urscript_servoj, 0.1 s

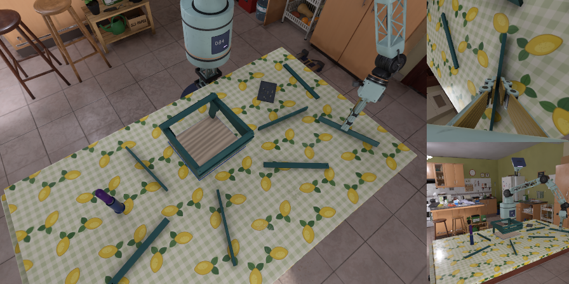R joints -27 68 80 -48 45 42, 906 248 33, 20 -48 -85, -34 78 -52, 9. Torso joints 231. Base. Camera 1077 -705 1050, -41 28 -87, 57 82 0
servoj([-0.4698, 1.1893, 1.4009, -0.8318, 0.7804, 0.7351])
rq_move(241)
set_torso([0.231])
set_base([0.000, 0.000, 0.0000])

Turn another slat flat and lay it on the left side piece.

servoj([-0.4798, 1.1962, 1.3959, -0.8590, 0.8012, 0.7629])
rq_move(220)
